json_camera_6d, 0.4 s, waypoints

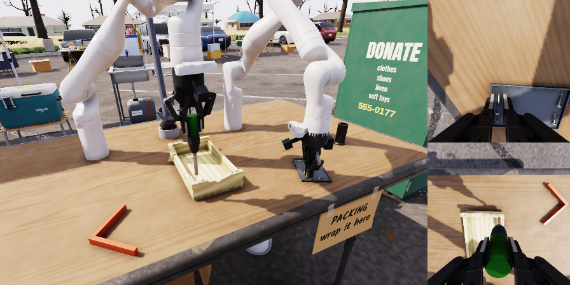R -56 -48 606, 4 89 46, -91 22 -35, 33. L 316 91 767, 5 90 44, 3 -44 90, 12. Camera 460, -4 -90 -43
{"right": {"position": [-0.056, -0.048, 0.606], "rotation": [0.409, 0.403, -0.819, -0.912, 0.217, -0.349], "gripper": 0.033}, "left": {"position": [0.316, 0.091, 0.767], "rotation": [-0.998, 0.030, 0.047, 0.029, -0.439, 0.898], "gripper": 0.012}}

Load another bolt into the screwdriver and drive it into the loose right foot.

{"right": {"position": [-0.056, -0.047, 0.607], "rotation": [0.410, 0.403, -0.818, -0.911, 0.221, -0.348], "gripper": 0.000}, "left": {"position": [0.316, 0.093, 0.770], "rotation": [-0.999, 0.025, 0.044, 0.029, -0.429, 0.903], "gripper": 0.012}}
